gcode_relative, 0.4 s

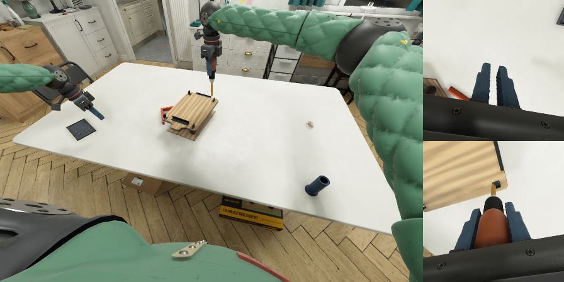R 853 202 258, -1 -1 -100, 97 -26 0, 34. L 560 683 115, 11 -28 -95, 53 83 -19, 11. Camera 138 27 604, 63 15 -76, 24 -97 0

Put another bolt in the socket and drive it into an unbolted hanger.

T1 G91 G1 X-0.3 Y0.2 Z-1.7 A-0.5 B0.0 C0.0 S0.0
T2 G91 G1 X-22.9 Y86.3 Z-17.5 A7.3 B4.4 C10.7 S10.7
